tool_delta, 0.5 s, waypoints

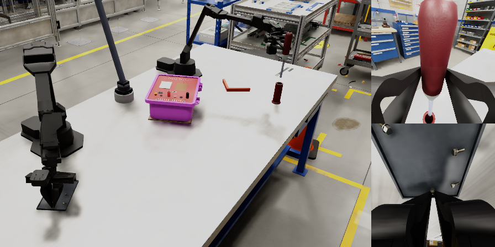R -408 836 849, 1 93 -36, 100 -1 1, 4. L 507 557 1653, 23 26 -94, -97 -2 -25, 35. Camera 852, 2 52 86, 100 -3 0

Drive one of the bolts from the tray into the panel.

R500499500500500500496 L501500500500500500490
